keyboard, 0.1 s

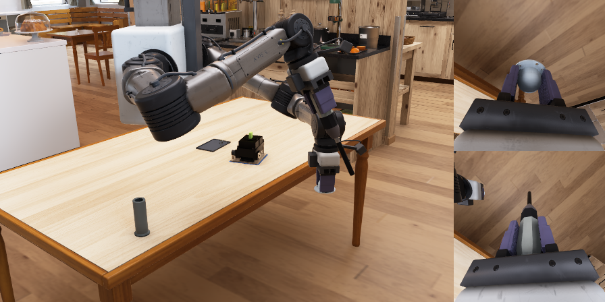R 206 273 1031, 41 91 -10, 31 -24 -92, 30. L 259 547 1213, 0 100 -1, 2 -1 -100, 36. Base. Camera 733, -1 34 94, 100 3 0

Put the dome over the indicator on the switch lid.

R> x30 L> x10 B -4 2 1.8
